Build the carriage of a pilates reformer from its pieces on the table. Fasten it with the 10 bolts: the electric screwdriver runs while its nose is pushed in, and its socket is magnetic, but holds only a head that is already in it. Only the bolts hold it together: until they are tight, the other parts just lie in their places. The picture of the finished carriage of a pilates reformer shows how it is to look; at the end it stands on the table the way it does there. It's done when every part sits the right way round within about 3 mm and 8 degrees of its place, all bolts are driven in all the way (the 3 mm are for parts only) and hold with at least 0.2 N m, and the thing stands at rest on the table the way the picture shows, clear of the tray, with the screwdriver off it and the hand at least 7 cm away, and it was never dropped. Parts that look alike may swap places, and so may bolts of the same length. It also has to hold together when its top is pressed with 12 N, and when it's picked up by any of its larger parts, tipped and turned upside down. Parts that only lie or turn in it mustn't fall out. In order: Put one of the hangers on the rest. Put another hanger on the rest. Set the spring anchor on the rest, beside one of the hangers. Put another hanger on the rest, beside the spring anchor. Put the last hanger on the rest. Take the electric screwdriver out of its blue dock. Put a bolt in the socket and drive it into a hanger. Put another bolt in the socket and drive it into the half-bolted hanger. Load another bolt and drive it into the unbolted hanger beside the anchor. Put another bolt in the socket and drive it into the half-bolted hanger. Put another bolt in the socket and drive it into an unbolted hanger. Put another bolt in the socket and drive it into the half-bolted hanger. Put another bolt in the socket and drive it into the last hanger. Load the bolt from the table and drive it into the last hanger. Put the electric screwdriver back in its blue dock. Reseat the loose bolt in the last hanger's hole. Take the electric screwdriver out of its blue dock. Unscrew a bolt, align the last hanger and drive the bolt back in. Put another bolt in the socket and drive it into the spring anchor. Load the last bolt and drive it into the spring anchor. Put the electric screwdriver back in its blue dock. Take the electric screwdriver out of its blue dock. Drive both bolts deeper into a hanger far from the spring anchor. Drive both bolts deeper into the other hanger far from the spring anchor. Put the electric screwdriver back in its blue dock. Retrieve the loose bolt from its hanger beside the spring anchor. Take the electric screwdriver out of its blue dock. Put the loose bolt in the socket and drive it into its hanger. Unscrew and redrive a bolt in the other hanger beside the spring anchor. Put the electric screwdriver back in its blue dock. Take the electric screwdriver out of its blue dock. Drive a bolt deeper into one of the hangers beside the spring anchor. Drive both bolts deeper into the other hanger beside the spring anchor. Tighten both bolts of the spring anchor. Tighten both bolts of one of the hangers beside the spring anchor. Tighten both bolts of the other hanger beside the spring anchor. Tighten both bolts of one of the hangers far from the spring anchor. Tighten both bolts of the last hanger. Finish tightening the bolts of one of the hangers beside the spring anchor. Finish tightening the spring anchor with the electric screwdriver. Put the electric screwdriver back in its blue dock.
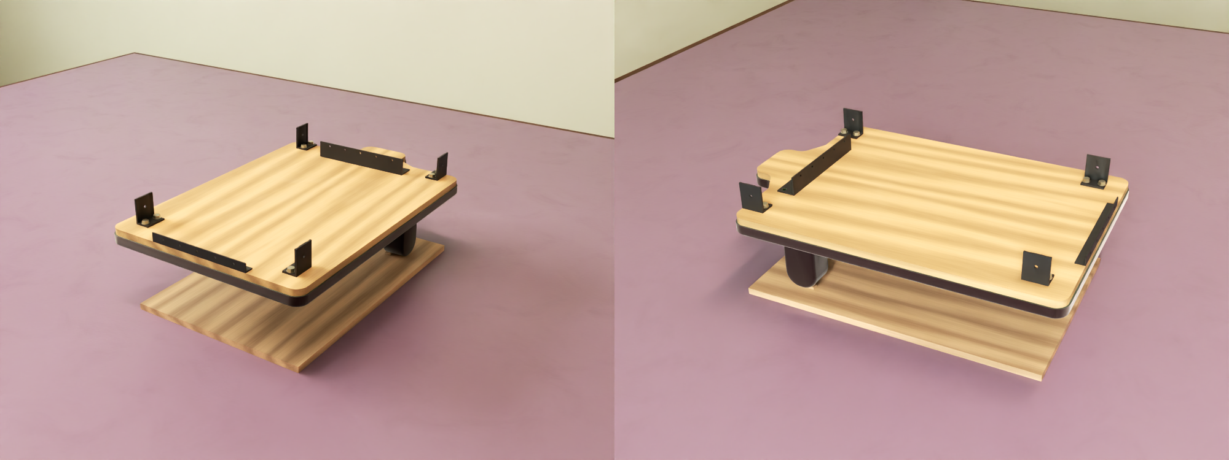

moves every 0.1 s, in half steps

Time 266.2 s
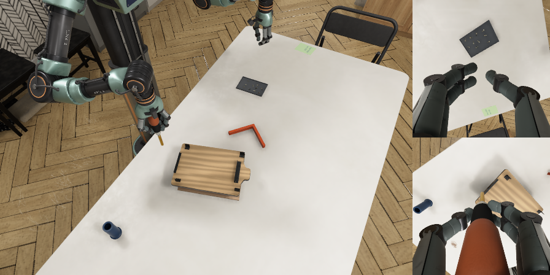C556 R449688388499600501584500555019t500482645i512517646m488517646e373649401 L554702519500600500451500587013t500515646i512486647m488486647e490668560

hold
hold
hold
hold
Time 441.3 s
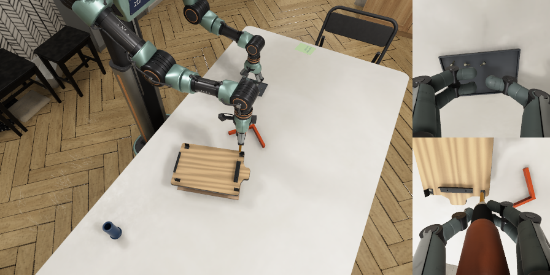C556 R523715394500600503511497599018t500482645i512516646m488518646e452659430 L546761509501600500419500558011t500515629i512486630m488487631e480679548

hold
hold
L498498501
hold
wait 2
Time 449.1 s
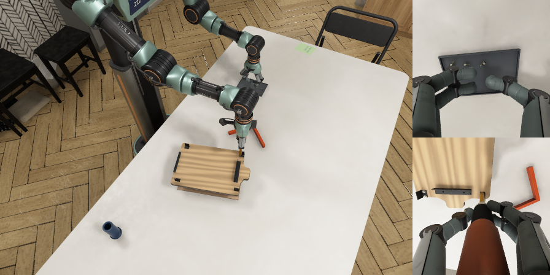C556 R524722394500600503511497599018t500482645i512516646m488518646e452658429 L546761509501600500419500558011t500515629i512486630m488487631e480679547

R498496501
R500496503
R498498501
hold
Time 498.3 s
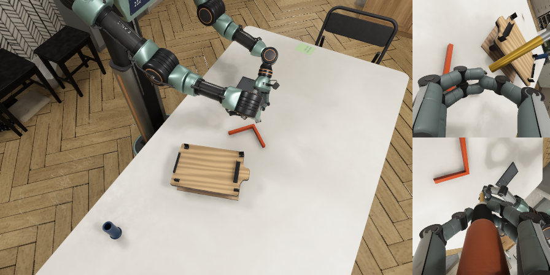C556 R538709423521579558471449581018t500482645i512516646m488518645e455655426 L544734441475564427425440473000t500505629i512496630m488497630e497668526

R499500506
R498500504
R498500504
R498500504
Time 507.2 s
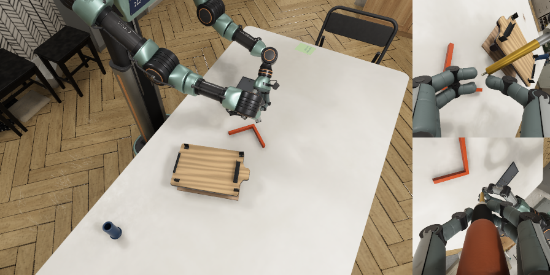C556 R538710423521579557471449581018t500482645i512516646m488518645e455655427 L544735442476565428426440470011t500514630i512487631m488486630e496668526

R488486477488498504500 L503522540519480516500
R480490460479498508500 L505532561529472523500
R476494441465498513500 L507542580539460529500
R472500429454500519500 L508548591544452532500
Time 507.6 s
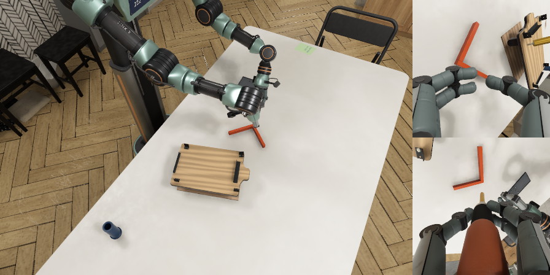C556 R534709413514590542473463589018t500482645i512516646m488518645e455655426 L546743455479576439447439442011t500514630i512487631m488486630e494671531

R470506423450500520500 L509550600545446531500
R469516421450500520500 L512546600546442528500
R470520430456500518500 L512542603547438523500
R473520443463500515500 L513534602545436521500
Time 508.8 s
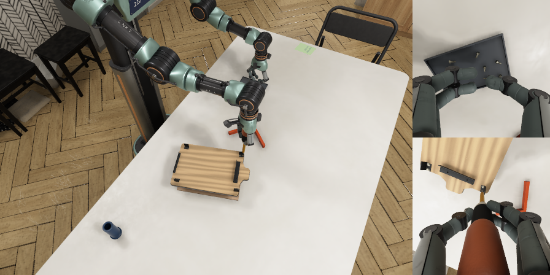C556 R527715393499600503476497597018t500482645i512516646m488518645e456654428 L555760514498600498569500427011t500514630i512487631m488486630e488677550

L501498522509486498500
hold
L498498501500498500500
hold
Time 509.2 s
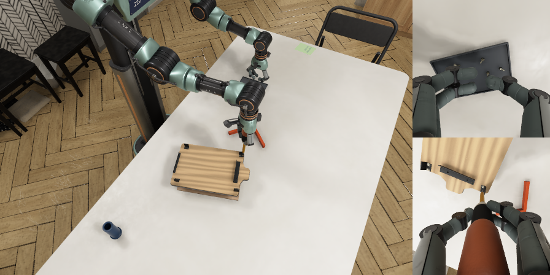C556 R527715393499600503476497597018t500482645i512516646m488518645e456654428 L555761516499600501572501431011t500514630i512487631m488486630e488677550

hold
hold
hold
hold
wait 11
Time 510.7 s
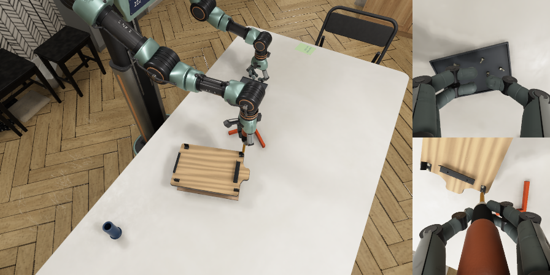C556 R527715393499600503476497597018t500482645i512516646m488518645e456654428 L555761516499600501572501431011t500514630i512487631m488486630e488677550

hold
hold
hold
hold
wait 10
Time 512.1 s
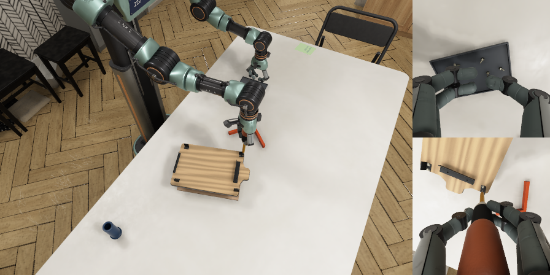C556 R527715393499600503476497597018t500482645i512516646m488518645e456654428 L555761516499600501572501431011t500514630i512487631m488486630e488677550

hold
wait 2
R498498501
R498502501
R498508501
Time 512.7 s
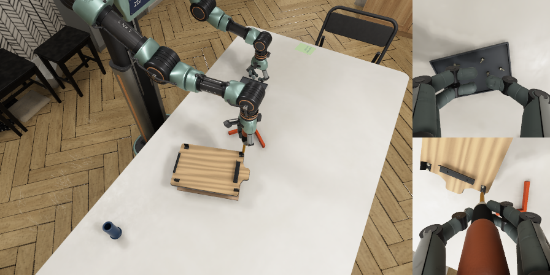C556 R527716393499600503476497597018t500482645i512516646m488518645e456654428 L555761516499600501572501431011t500514630i512487631m488486630e488677550

R498514501
R498516501
R498512501
R496506501
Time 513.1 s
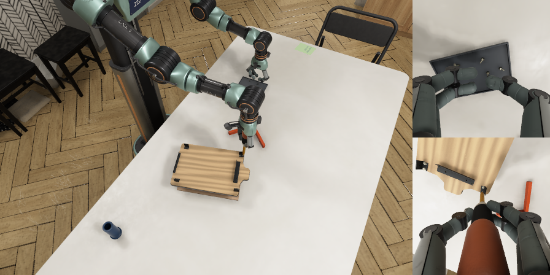C556 R527720393499600503476496597018t500482645i512516646m488518645e457653427 L555761516499600501572501431011t500514630i512487631m488486630e488677550

hold
hold
hold
hold
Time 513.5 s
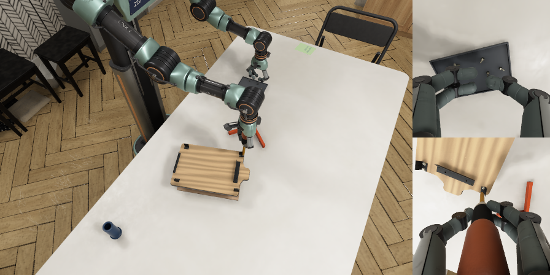C556 R527720393499600503476497597018t500482645i512516646m488518645e456654427 L555760516499600501572501431011t500514630i512487631m488486630e487677550

hold
hold
hold
hold
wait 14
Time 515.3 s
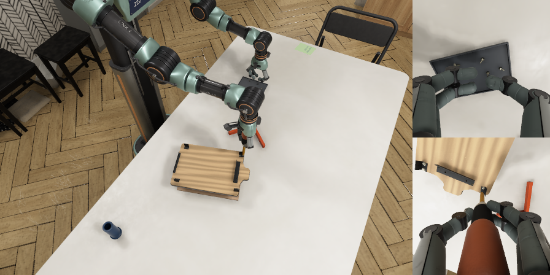C556 R527720393499600503476497597018t500482645i512516646m488518645e456654427 L555761516499600501572501431011t500514630i512487631m488486630e488677550

hold
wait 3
R497496502
R498498504
R496500505
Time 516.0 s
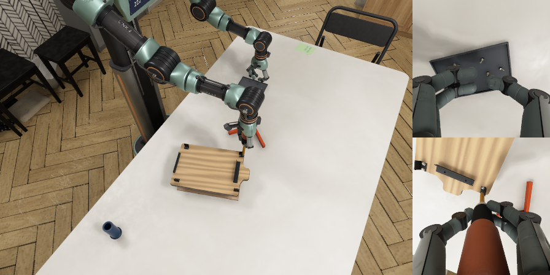C556 R527720393499600503476497597018t500482645i512516646m488518645e456654427 L555761516499600501572501431011t500514630i512487631m488486630e488677550

R495500504
R496500501
hold
R497498500
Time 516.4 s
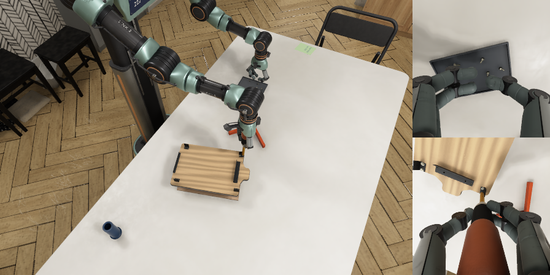C556 R527721393499600503476497597018t500482645i512516646m488518645e456654428 L555761516499600501572501431011t500514630i512487631m488486630e488677550

R497498502
R497498502
hold
R497498500
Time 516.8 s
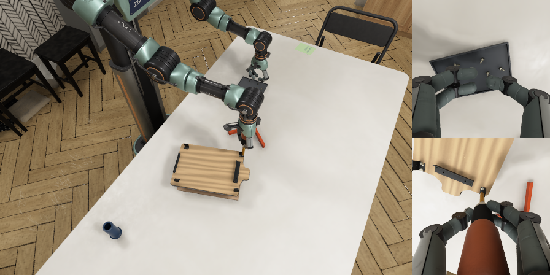C556 R527722393499600503476497597018t500482645i512516646m488518645e456654428 L555761516499600501572501431011t500514630i512487631m488486630e488677550

hold
R497498500
R497498502
hold
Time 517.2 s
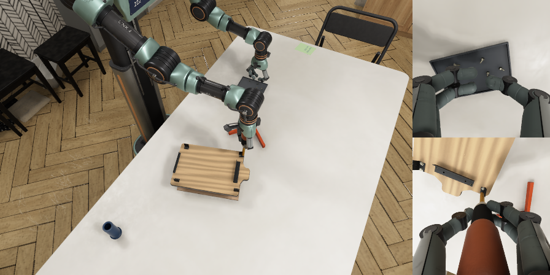C556 R527722393499600503476497597018t500482645i512516646m488518645e456654427 L555761516499600501572501431011t500514630i512487631m488486630e488677550

hold
hold
hold
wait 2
R497496500
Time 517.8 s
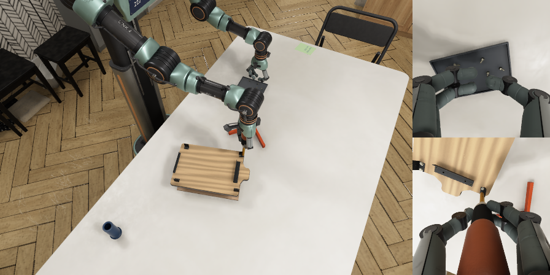C556 R527722393499600503476497597018t500482645i512516646m488518645e456654428 L555761516499600501572501431011t500514630i512487631m488486630e488677550

hold
R496496498
R496496495
hold
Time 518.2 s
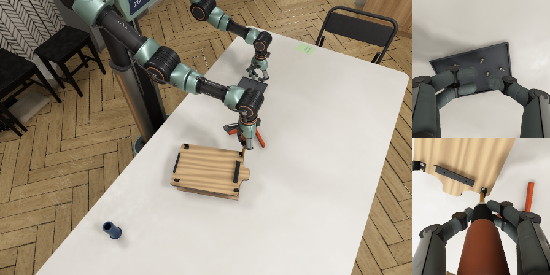C556 R527722392499600503476497597018t500482645i512516646m488518645e456654427 L555761516499600501572501431011t500514630i512487631m488486630e488677550

hold
hold
R497496502
hold
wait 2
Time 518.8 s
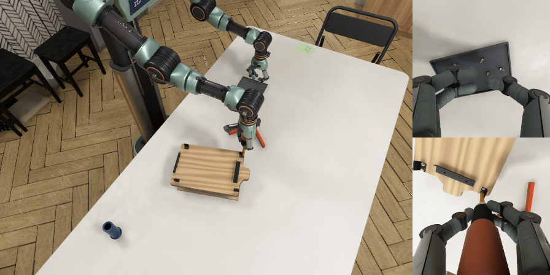C556 R527722392499600503476497597018t500482645i512516646m488518645e456653427 L555761516499600501572501431011t500514630i512487631m488486630e488677550

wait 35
Rt500533481
hold
hold
hold
hold
hold
hold
hold
hold
hold
R498498501
hold
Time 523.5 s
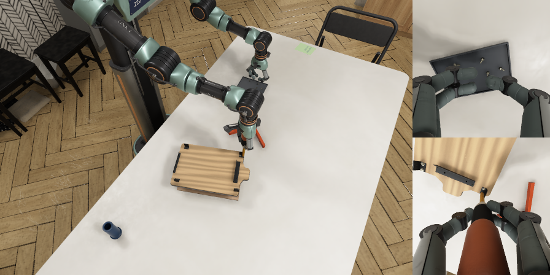C556 R527722392499600503476497597018t500482645i512516646m488518645e456653427 L555761516499600501572501431011t500514630i512487631m488486630e488677550

Rt500533482
R497496502
hold
hold
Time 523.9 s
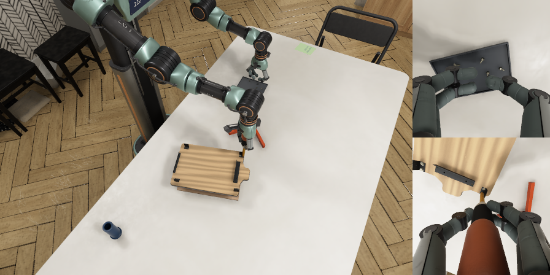C556 R527723393499600503476497597018t500482645i512516646m488518645e457653427 L555761516499600501572501431011t500514630i512487631m488486630e488677550

hold
hold
hold
hold
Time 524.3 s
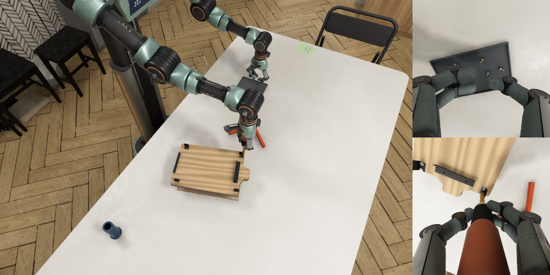C556 R527723393499600503476497597018t500482645i512516646m488518645e456653427 L555761516499600501572501431011t500514630i512487631m488486630e488677550

R497498500
hold
hold
hold
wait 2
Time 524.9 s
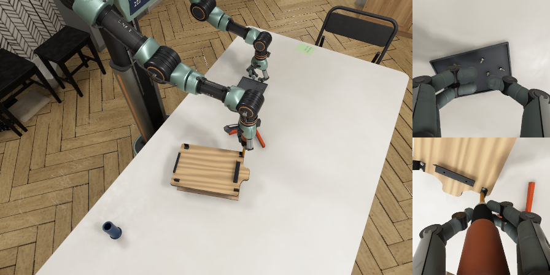C556 R527723392499600503476496597018t500482645i512516646m488518645e457653427 L555761516499600501572501431011t500514630i512487631m488486630e488677550

hold
hold
hold
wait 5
R497496502
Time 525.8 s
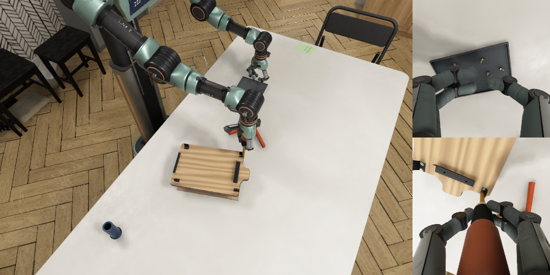C556 R527723392499600503476496597018t500482645i512516646m488518645e457653427 L555760516499600501572501431011t500514630i512487631m488486630e488677550

hold
hold
hold
hold
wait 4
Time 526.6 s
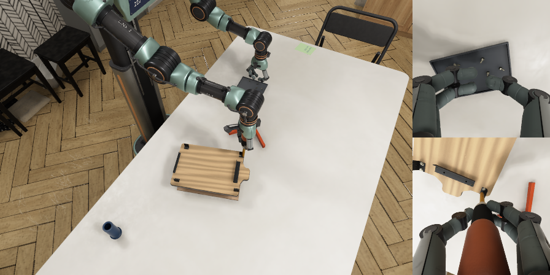C556 R527723393499600503476497597018t500482645i512516646m488518645e457653427 L555761516499600501572501431011t500514630i512487631m488486630e488677550

hold
hold
hold
hold
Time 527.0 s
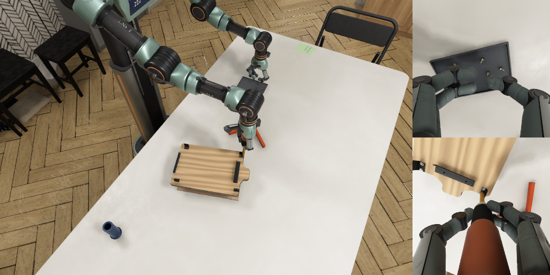C556 R527723393499600503476497597018t500482645i512516646m488518645e457653427 L555761516499600501572501431011t500514630i512487631m488486630e488677550

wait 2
R497496500
R496496498
R495494496
hold
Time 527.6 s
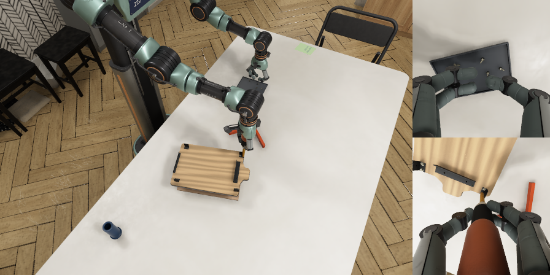C556 R527723392499600503476496597018t500482645i512516646m488518645e457653427 L555761516499600501572501431011t500514630i512487631m488486630e488677550

R498496497
hold
hold
hold
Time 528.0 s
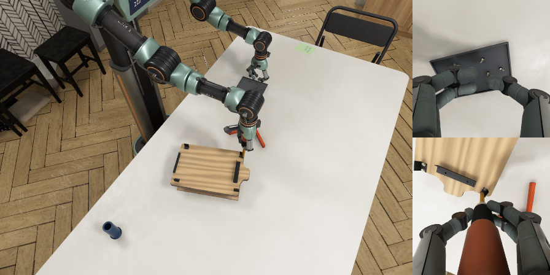C556 R527723392499600503476496597018t500482645i512516646m488518645e457653426 L555760516499600501572501431011t500514630i512487631m488486630e488677550

R497496502
R496496505
R498496507
hold
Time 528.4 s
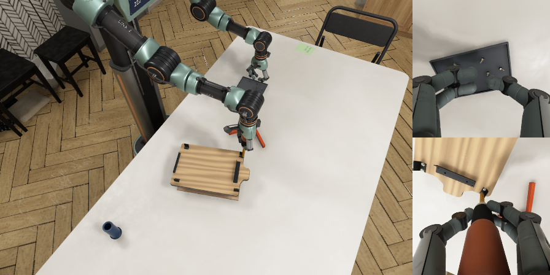C556 R527723392499600503476497597018t500482645i512516646m488518645e457653427 L555761516499600501572501431011t500514630i512487631m488486630e488677550

R498496504
hold
hold
hold
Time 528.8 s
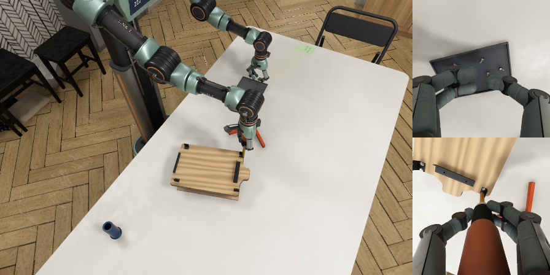C556 R527723392499600503476497597018t500482645i512516646m488518645e457653427 L555761516499600501572501431011t500514630i512487631m488486630e488677550

hold
hold
hold
hold
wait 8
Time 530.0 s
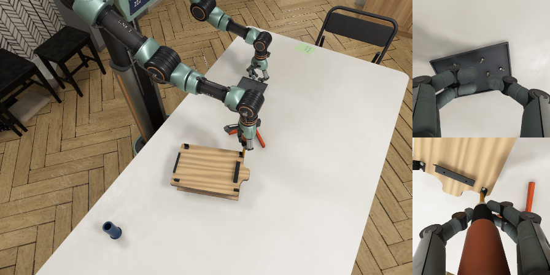C556 R527723392499600503476497597018t500482645i512516646m488518645e457653427 L555761516499600501572501431011t500514630i512487631m488486630e488677550

hold
hold
hold
hold
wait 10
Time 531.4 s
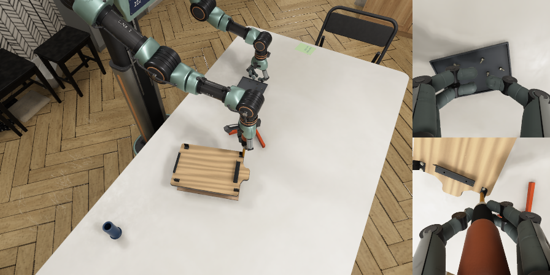C556 R527723392499600503476497597018t500482645i512516646m488518645e457653427 L555761516499600501572501431011t500514630i512487631m488486630e488677550

R496494501
hold
hold
hold
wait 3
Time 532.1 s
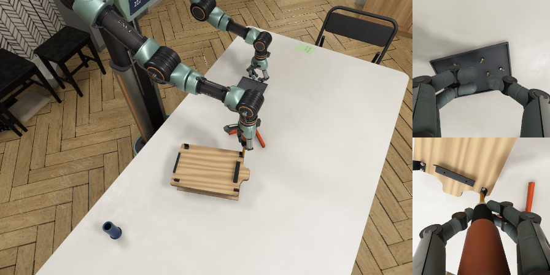C556 R527723392499600503476497597018t500482645i512516646m488518645e456653427 L555761516499600501572501431011t500514630i512487631m488486630e488677550

hold
hold
hold
hold
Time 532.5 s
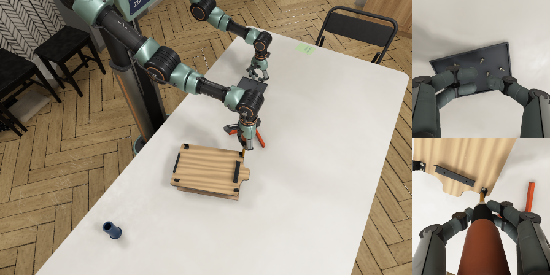C556 R527723392499600503476497597018t500482645i512516646m488518645e456653427 L555761516499600501572501431011t500514630i512487631m488486630e488677550

hold
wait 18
R500496503
hold
hold
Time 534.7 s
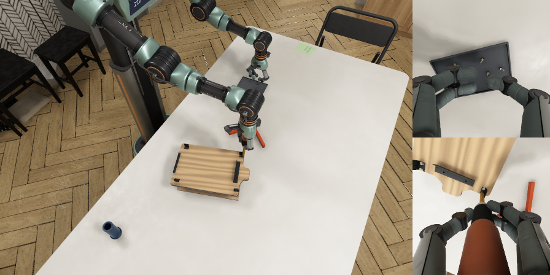C556 R527723393499600503476497597018t500482645i512516646m488518645e457653427 L555761516499600501572501431011t500514630i512487631m488486630e488677550

R496496501
R496498501
hold
hold
hold
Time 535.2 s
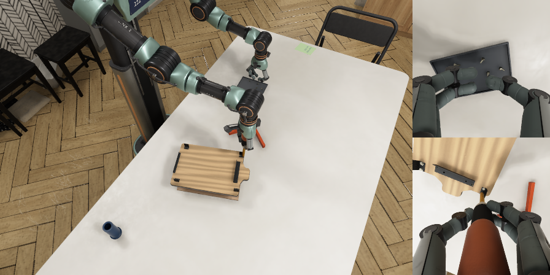C556 R527723393499600503476497597018t500482645i512516646m488518645e457653427 L555760516499600501572501431011t500514630i512487631m488486630e488677550

hold
hold
hold
hold
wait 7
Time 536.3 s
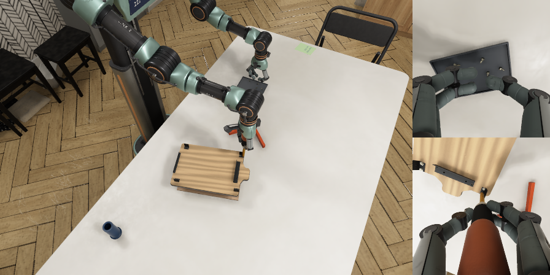C556 R527723393499600503476497597018t500482645i512516646m488518645e457653427 L555760516499600501572501431011t500514630i512487631m488486630e488677550

hold
hold
hold
hold
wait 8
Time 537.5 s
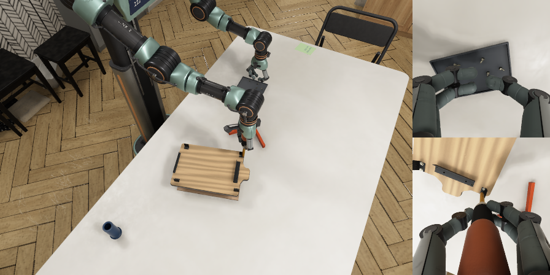C556 R527723393499600503476497597018t500482645i512516646m488518645e457653427 L555760516499600501572501431011t500514630i512487631m488486630e488677550

hold
hold
hold
hold
R496498501
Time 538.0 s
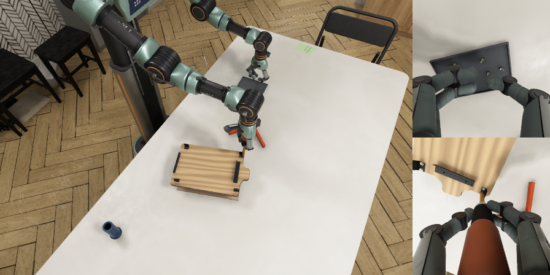C556 R527723393499600503476497597018t500482645i512516646m488518645e457653427 L555760516499600501572501431011t500514630i512487631m488486630e488677550

R494498499
R493498498
R493498498
R493496498
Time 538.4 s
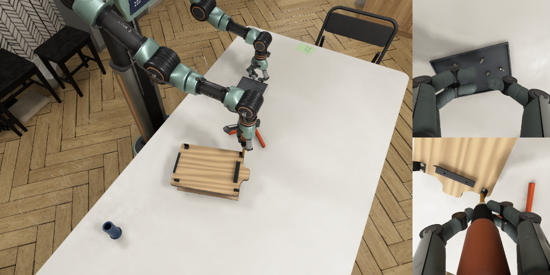C556 R527723392499600503476496597018t500482645i512516646m488518645e456654427 L555761516499600501572501431011t500514630i512487631m488486630e488677550

hold
hold
hold
R498498501
R500498503
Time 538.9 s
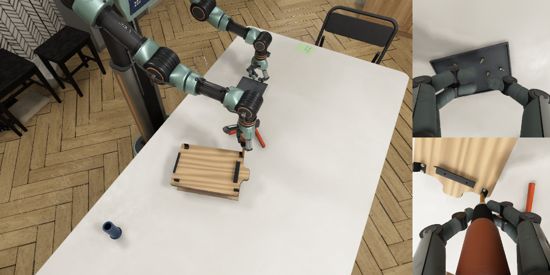C556 R526723392499600503476496597018t500482645i512516646m488518645e456654427 L555760516499600501572501431011t500514630i512487631m488486630e488677550

R501498504
R499498506
hold
R498498504
